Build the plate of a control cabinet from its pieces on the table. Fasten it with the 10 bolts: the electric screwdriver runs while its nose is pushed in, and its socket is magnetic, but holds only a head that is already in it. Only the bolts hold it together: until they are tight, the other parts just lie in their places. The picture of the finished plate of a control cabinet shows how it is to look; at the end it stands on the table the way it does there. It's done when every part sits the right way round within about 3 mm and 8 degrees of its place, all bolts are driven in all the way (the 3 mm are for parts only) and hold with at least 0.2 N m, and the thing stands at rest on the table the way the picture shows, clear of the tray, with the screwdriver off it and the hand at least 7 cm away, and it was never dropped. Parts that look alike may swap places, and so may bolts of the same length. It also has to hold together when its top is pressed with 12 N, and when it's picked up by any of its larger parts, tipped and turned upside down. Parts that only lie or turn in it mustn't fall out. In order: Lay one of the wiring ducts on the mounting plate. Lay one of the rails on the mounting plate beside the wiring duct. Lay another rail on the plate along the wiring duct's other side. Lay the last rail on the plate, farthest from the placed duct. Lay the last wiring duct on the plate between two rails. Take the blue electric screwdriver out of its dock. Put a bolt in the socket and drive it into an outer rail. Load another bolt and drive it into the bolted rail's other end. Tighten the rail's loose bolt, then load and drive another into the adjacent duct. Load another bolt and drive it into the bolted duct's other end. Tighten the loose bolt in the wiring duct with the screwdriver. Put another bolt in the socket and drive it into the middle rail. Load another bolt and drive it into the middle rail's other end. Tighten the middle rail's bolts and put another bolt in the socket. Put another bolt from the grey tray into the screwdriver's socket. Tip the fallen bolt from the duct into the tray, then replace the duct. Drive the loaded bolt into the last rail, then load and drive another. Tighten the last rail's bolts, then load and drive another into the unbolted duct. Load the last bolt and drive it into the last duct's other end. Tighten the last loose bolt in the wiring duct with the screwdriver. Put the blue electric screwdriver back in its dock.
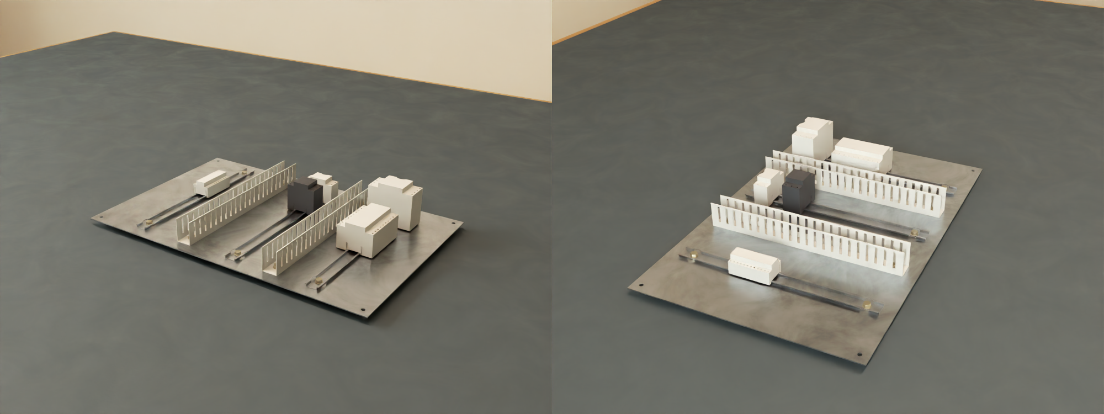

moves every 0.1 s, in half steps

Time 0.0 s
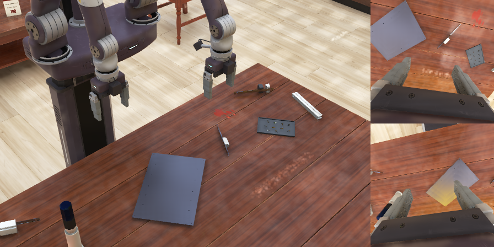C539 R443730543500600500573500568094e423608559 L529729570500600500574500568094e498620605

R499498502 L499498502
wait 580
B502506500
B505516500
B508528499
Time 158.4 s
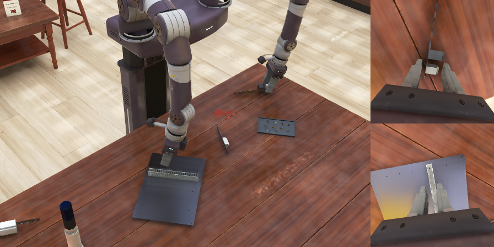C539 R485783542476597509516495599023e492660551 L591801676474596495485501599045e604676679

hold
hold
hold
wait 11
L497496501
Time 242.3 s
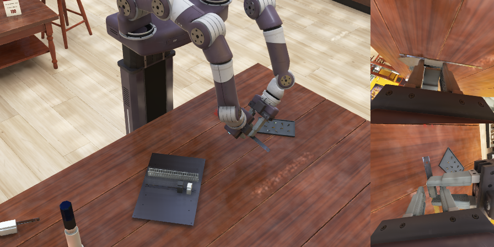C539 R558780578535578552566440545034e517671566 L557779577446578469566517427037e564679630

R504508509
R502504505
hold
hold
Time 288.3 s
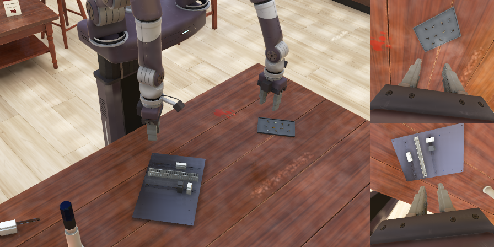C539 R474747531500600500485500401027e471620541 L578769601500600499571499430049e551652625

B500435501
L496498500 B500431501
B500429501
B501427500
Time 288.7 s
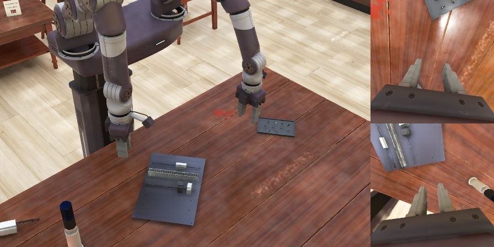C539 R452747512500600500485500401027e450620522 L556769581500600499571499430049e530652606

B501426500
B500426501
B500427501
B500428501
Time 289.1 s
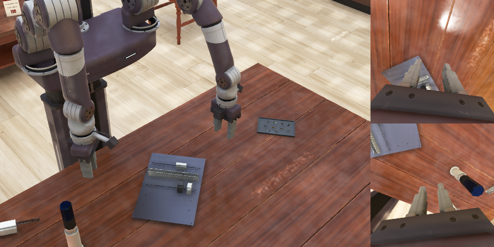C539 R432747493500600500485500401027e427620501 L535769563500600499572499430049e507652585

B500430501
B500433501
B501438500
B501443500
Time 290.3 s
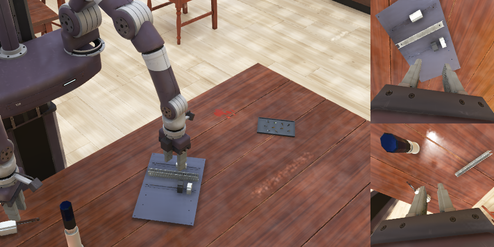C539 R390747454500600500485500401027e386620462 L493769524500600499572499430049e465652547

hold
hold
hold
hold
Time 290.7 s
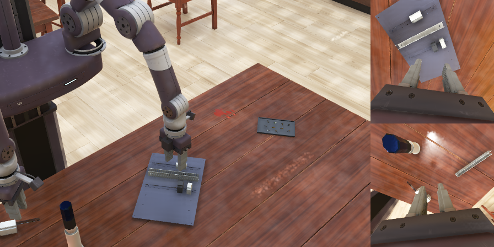C539 R391747455500600500485500401027e385620462 L494769525500600499572499430049e465652547

hold
hold
hold
hold
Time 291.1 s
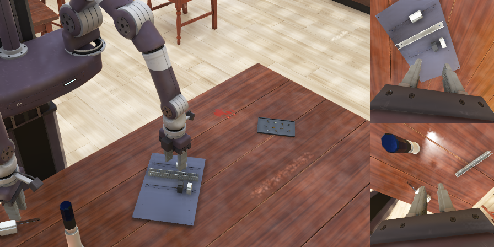C539 R390747454500600500485500401027e385620462 L493769525500600499572499430049e465652547

hold
hold
hold
R495502504503500499500
R493506508506498497505
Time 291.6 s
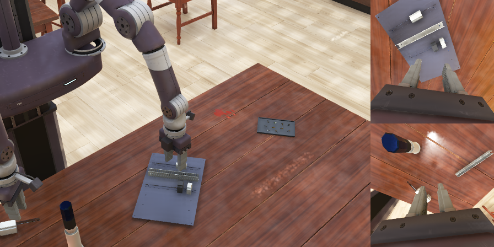C539 R390747455501600501485501401027e385621462 L494769525500600499572499430049e465652547

R485516515515494494500
R478526524521490491500
R467538532523488487500
R458548539520484484504
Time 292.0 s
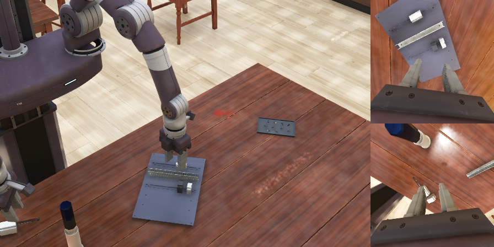C539 R386753459506599514492515401032e380627456 L494769525500600499572499430049e465652547

R452556542515482481500
R445562545510480478504
R443566546502480476500
R444568547496480475503
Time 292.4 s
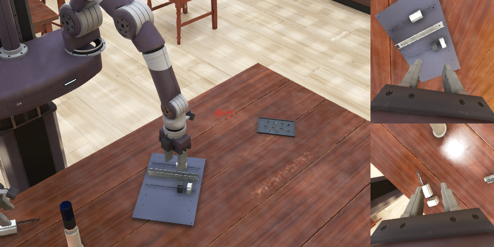C539 R374768468520595523511521403043e365642451 L493769525500600499572499430049e465652547

R442568548486482479500
R440566547479482484503
R441564545477480492500
R442560543478480499500
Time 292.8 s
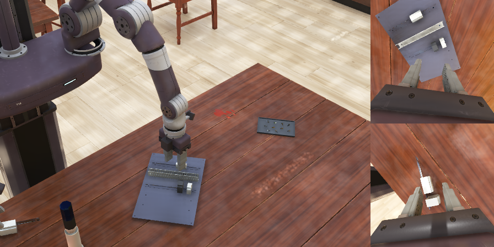C539 R362783477528595514526506404046e346657462 L493769525500600499572499430049e465652547

R454546534482484504500e463540559
R470528525488488505500
R484514512494494506500
R493504505498498504504
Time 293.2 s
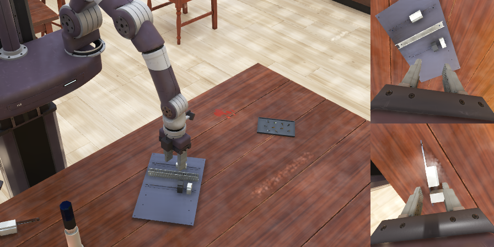C539 R356789481525596508532500405046e340664472 L493769525500600499572499430049e465652547

hold
hold
hold
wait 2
R501498503500500500503
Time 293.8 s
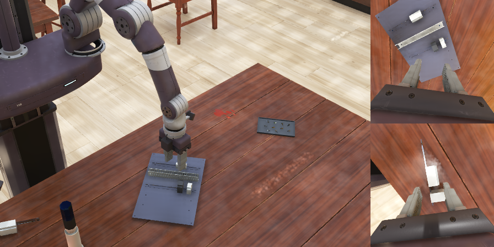C539 R356789481525597509532500405050e341664472 L493769525500600499572499430049e465652547

hold
R499500502500500500495
hold
hold
hold
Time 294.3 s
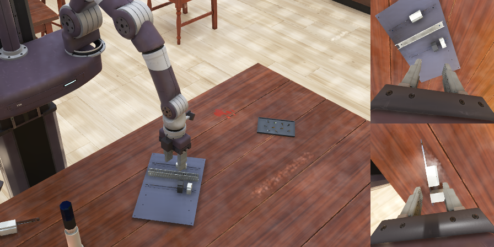C539 R356789481525597509532500405047e341664472 L493769525500600499572499430049e465652547

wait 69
R502502501
R506508501
R511522501
R512536502e513538489
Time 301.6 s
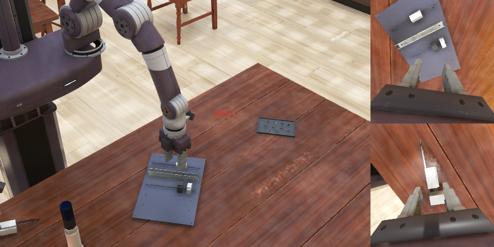C539 R357791481525597509532500405047e342666472 L493769525500600499572499430049e465652547

R512538502e512540486
R510532503e510534490 Le504498497
R505520503e507522492
R503512504
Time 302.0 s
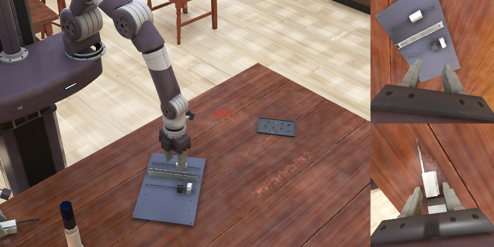C539 R360798482525597509532501405047e344674469 L493769525500600499572499430049e465652547

hold
hold
hold
R500500500497500501473
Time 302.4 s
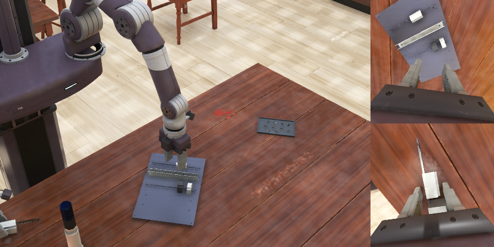C539 R360799482525597509532500405046e344674469 L493769525500600499572499430049e465652547

hold
R499498502500500500500
hold
hold
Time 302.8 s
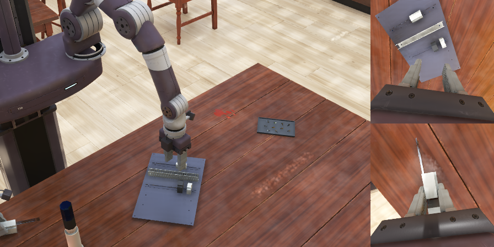C539 R360799482524597508532500405028e345674469 L493769525500600499572499430049e465652547

hold
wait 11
R499492502 L493498501499498502500
R499484502 L486498497500494504505
R499470502e499472493 L473498492500488512500
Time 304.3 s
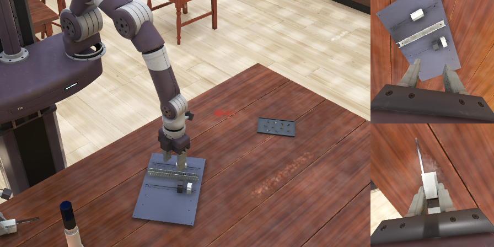C539 R360798482524597508532500405028e345673470 L492769524499600499573500432054e465652547

R501456503 L459498487500482516500
R507454504497494496500e501458489 L451498482500476521500
R512460507496486495500 L442498482498472524500e492508493
R520472509493478492500e509480487 L438496480500472525500
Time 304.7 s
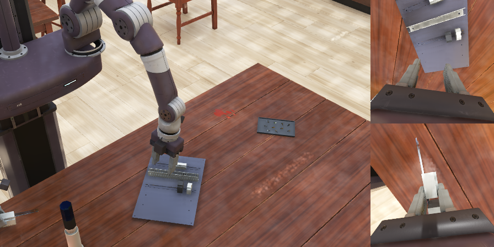C539 R361789482525596508537498407028e345665468 L482769520485599498582512445054e464652544

R527486513492470489500 L436498479500472525500
R530494512491466488500e515506485 L437498477500470525500
R532496513492466486500 L437498477500470525500
R531494515492466486500 L437496477500470525500
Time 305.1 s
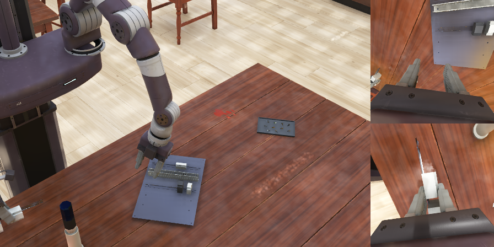C539 R367787484530595508554490417028e349665466 L471769516471596495589525461054e463654542

R533494516492464486500 L437496477502470526505
R533494514492464486500 L437496477502470526500
R533494514492466486500 L438494475501470523500
R532494513492466486500 L438496475501470523500
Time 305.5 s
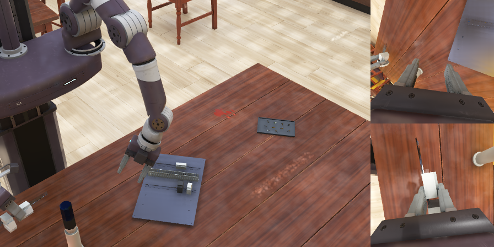C539 R374787487536592511572480434028e353665466 L458769511456589488589541481059e461656540

R530494512493466484500 L437496477501470523500
R532494513494464485500 L437496477503468524500
R532494513494466485500e525508488 L438496475503468524500
R533494516494466485500 L439496474502468522500
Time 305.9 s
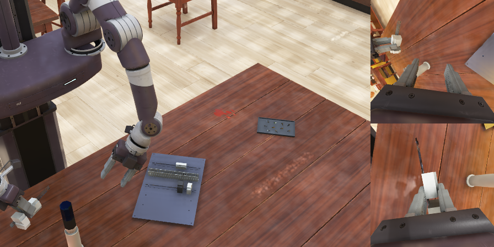C539 R381786489543589518585468459028e358667465 L443768504445580478582557504059e458658538

R533492516495466484500 L438496475502468522504
R532492517495464484500 L438496475501468519500
R530494516495466484500 L441500474501468519500
R530494516495466484500 L445508472501474514500
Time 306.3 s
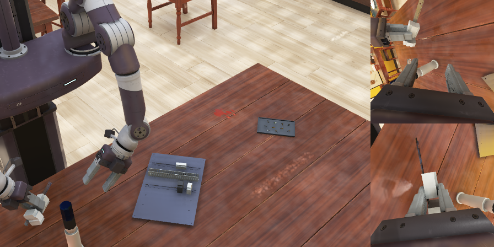C539 R388785492546585525588458480028e364668465 L432768499441574468572566521063e452661537

R533492516496466482500 L448516474500480512500
R533492516498466483500 L459518480501488507500
R533492516498466483500 L473518487500494504503
R531492515498466483500 L487512495
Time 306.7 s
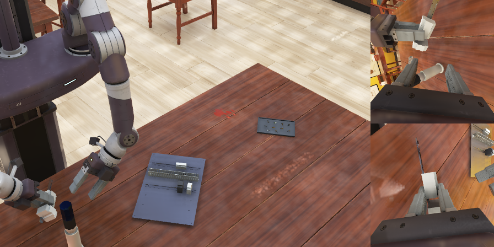C539 R395784495549579537584446506028e370669465 L421772494440570462564571530066e447666534

R530494516498466483500 L496502500498500499495
R529494518500466484500 L499498502498500499500
R531494519500466484500
R528492515500468484500
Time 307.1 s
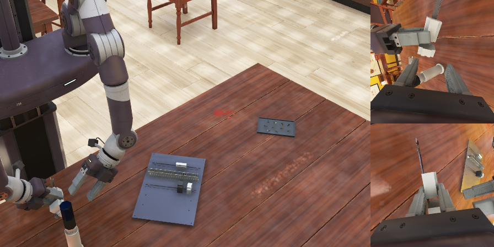C539 R402783499547574548573437526028e377671465 L421773493440570461564571530061e446666534

R526492514500470484500
R519494511500476488500
R512494507499484493500
R506496506500492496500
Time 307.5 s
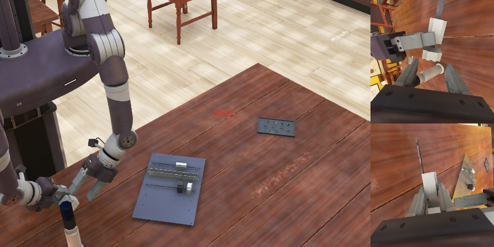C539 R406782501543570556561431539028e382672466 L421773493440570461564571530061e446666534

hold
hold
hold
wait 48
L497502501
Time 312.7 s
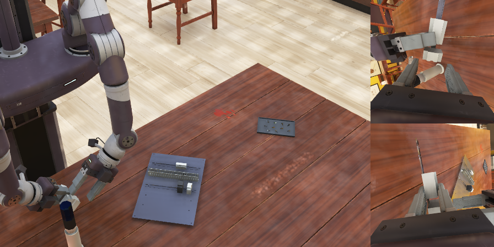C539 R407782501543570557560431539028e382672466 L421773493440570461564571530061e446666534

L490506497
L483514493
L474524488499498502500
L471528486
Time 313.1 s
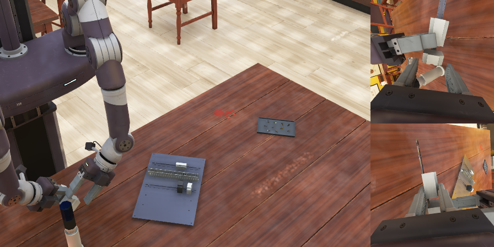C539 R407782501543570557560431539028e382672466 L418776492440570461563572530061e444670533

L476524489
L483516493
L490508497
L494502499
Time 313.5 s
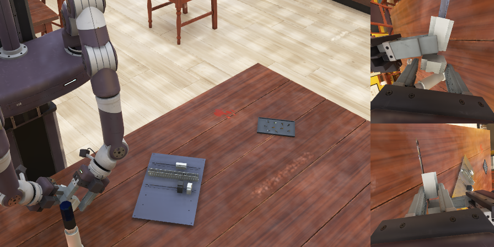C539 R407782501543570557560431539028e382672466 L414780489440569461563572530061e441674531

hold
hold
L501498503500500500477
hold
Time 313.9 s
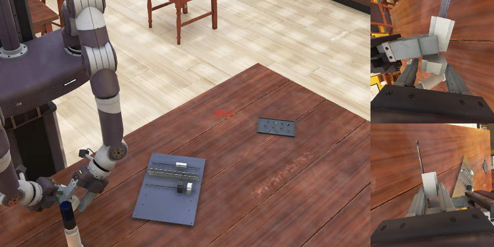C539 R407782501543570557560431539028e382672466 L413781489440569461563572530050e441674531

hold
hold
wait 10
R499498502500500500514
R499498502500500500513
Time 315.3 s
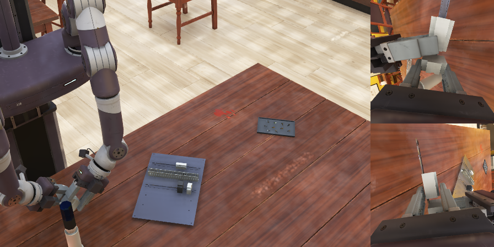C539 R407782501543570557560431539036e382672466 L413781489440569461563572530046e441674531

hold
hold
R499498502
R495492497
R491484491 L502498501
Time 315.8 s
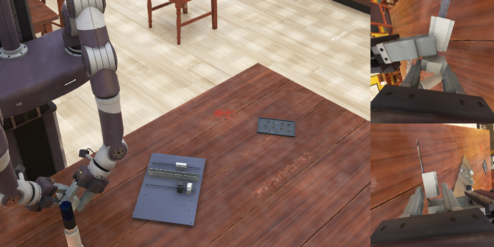C539 R406781500544570557560431539041e382672466 L414781489440569461563572530046e441674531

R484474480 L511500504504498500500
R478464470500498504500 L527500508511496501500
R472458464500494512500 L553502511518494501500
R472458460497492519500 L575504516525490500500
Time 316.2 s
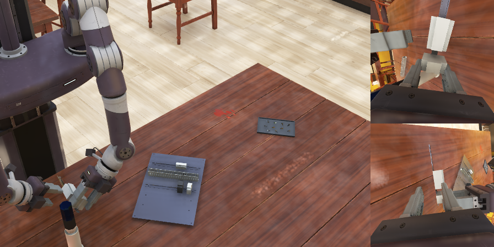C539 R402774494540571557562433540041e378664462 L420781490440572464561570537046e445674530

R471458457493490526500 L592506519530488498500
R473460453490488531500 L600506521532484495500
R473460453484488533500 L601504519534482491500
R474458452480490532500 L600502518534482489500
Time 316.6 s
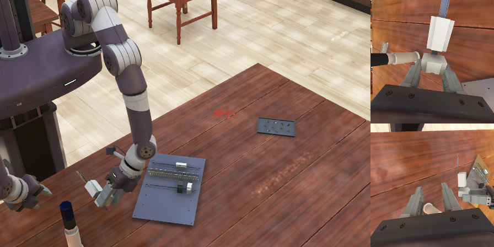C539 R395765483518583552572452551041e380650460 L443782494447581476557555561046e457672529

R475458450476492528500 L600500518531480485500
R477460451473494524500 L597502519529478484500
R479460452470496522500 L596504516527478480500
R480460450465498517500 L594504515525476479500
